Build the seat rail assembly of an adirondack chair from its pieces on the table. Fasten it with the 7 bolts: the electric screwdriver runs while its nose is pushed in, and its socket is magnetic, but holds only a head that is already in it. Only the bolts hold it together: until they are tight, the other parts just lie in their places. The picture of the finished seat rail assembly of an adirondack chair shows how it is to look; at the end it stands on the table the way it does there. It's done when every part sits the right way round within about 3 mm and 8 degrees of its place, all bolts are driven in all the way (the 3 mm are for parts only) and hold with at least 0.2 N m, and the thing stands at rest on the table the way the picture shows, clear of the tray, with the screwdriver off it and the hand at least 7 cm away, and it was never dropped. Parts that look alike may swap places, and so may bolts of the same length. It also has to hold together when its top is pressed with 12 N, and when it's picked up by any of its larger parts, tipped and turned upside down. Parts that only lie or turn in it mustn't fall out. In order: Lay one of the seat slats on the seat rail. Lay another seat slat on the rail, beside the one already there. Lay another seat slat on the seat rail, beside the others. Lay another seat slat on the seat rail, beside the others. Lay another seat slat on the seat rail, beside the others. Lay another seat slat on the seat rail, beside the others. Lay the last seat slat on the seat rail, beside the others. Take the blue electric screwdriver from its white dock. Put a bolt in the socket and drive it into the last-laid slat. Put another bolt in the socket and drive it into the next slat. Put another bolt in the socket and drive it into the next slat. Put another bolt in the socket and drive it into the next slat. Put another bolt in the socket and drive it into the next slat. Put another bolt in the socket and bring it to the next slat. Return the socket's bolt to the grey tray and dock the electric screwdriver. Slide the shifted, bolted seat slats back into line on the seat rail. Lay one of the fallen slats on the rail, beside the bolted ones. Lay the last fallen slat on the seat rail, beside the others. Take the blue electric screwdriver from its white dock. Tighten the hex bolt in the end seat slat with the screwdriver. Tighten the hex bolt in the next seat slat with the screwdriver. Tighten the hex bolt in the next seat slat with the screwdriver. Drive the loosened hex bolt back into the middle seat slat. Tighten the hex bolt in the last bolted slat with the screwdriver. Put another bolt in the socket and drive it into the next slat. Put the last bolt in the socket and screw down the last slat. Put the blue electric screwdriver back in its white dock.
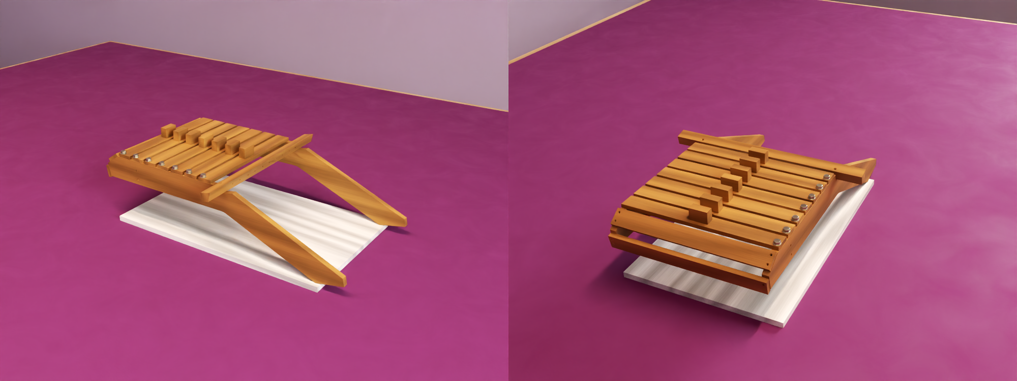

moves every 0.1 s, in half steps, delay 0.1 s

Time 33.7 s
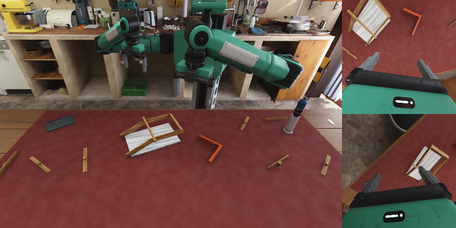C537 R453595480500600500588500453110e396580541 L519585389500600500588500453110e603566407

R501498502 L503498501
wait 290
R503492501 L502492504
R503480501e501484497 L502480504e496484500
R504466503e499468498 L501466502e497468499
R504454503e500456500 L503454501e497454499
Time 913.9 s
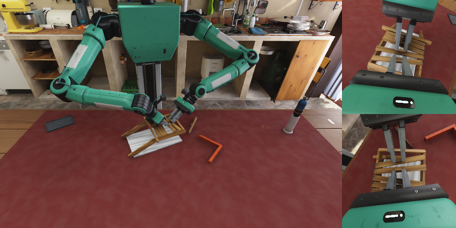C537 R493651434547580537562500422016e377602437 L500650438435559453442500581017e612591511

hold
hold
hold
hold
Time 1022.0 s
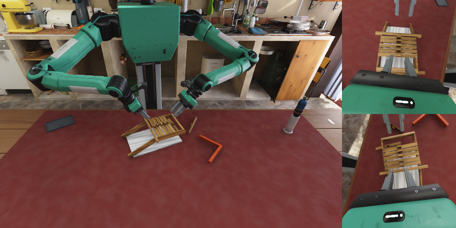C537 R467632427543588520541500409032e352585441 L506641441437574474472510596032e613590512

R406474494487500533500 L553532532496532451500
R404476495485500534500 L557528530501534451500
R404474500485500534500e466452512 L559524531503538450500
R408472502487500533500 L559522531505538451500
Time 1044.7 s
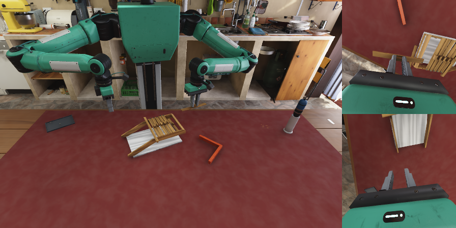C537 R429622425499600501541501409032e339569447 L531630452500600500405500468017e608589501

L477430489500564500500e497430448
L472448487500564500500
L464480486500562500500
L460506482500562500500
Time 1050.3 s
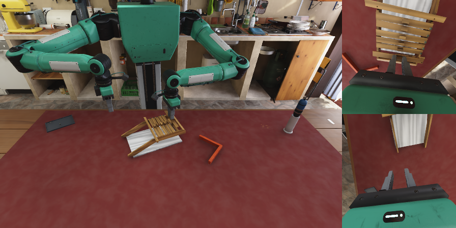C537 R429622425500600501541501409032e339569447 L501644438500600500459500591017e586589475

L500516504
L500518504
L501516502
L501508502
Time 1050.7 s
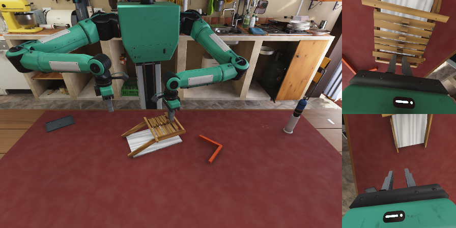C537 R429622425500600501541501409032e339569447 L500647438500600500459500591017e585590476

L501502502
hold
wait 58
L501502502
L501506502
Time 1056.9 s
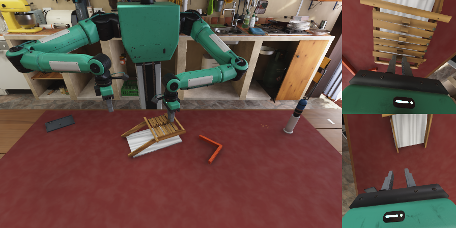C537 R429622425500600501541501409032e339569447 L500648438500600500459500591017e585591476

L502508504
L504510503
L503508501
L501504502
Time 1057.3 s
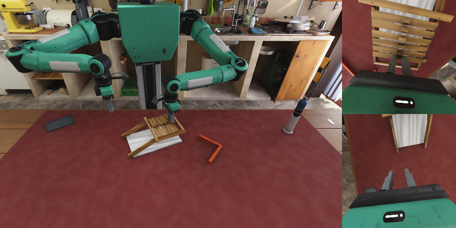C537 R429622425500600501541501409032e339569447 L501650438500600500459500591017e585592477

L501502502
hold
L501502502498500501500
hold
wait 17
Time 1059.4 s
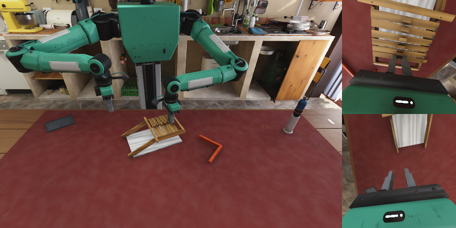C537 R429622425500600501541501409032e339569447 L501651438500600500459500591017e585592477

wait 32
L501502502500500500515
hold
hold
hold
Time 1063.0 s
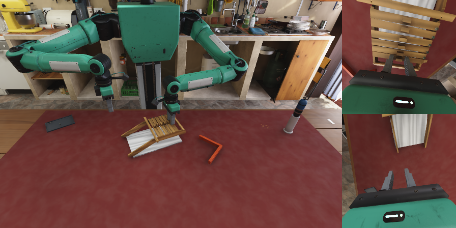C537 R429622425500600501541501409032e339569447 L500651438500600500459500591032e585592477

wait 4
L501496502
L502490504
L502482504498500501500
L503472507497500504500
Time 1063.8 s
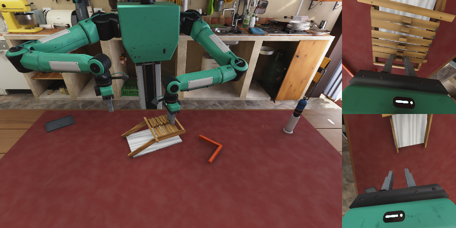C537 R429622425500600501541501409032e339569447 L501650438500600500459500591032e585591477

L507468514496500511500
L513472523492500520500
L520482532486500531500
L529496546481500543500
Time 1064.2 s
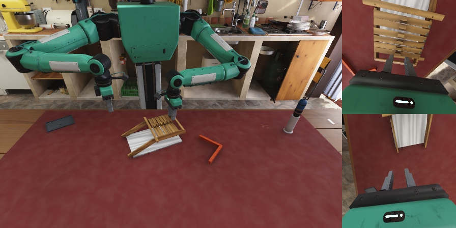C537 R428622425500600501541501409032e339569447 L502644441490599495459500591032e595591485

L536508556478500551500
L541512562475500554500
L543512561474500557500
L542512560476500556500e570468664
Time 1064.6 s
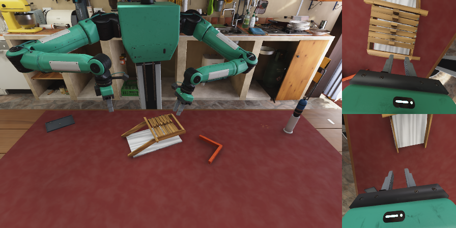C537 R429622425500600501541501409032e339569447 L510645453455587479459501591032e615592519

L538516555476500552500
L527520542481500543500
L514526529486498531500
L499532512491498518500
